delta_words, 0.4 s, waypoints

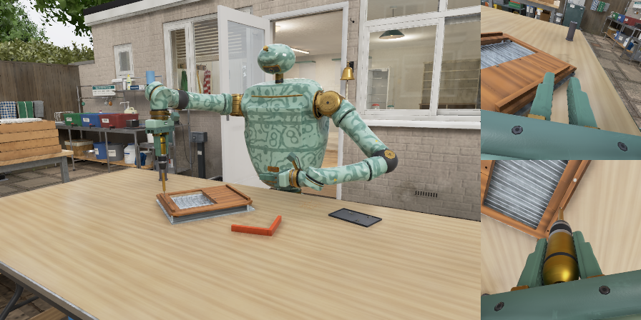R -294 198 1215, 0 100 0, -42 0 -91, 30. L 86 308 1254, -82 8 57, 57 0 82, 18. Base. Camera 1182, 0 19 98, 100 2 0

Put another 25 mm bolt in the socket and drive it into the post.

R away 3 close 13 L right 0 B500500500
